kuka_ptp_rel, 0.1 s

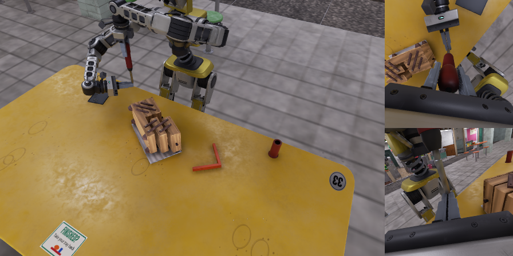R joints 48 44 -66 81 -36 100 -103, 322 -133 159, -71 70 -12, 70 71 0, 1. L joints 117 -7 -85 84 -64 93 23, 314 -127 347, 2 -1 -100, -94 -34 -1, 34. Torso joints 398. Base. Camera 1148 668 1008, -60 -32 -73, -47 88 0

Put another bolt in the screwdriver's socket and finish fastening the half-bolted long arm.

R: GRIP(16.2)
L: GRIP(0.3)
